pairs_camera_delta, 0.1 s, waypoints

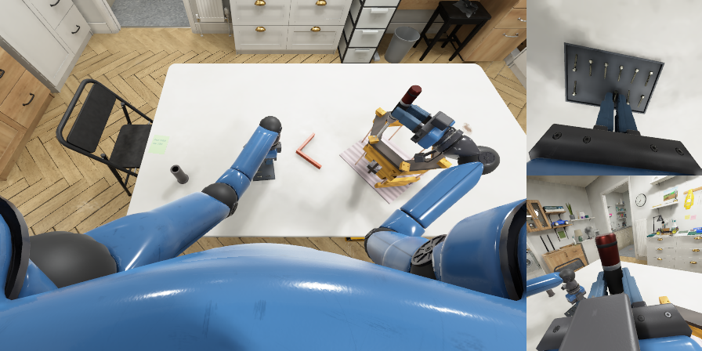R 400 -190 612, -65 -68 33, 76 -58 29, 29. L 24 -67 926, 0 44 90, -9 -89 44, 10. Base. Head 0 64. Camera 826, 0 -44 -90

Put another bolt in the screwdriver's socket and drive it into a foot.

R: position x=+0 y=+0 z=+0 rotation rx=+0.1 ry=+0.0 rz=+0.0 grip=-29 | L: position x=+0 y=+1 z=+2 rotation rx=+0.0 ry=+0.2 rz=-0.5 grip=+1 | base forward=+0 left=+0 turn_left=+0.0 | head pan=+0.2 tilt=+0.0
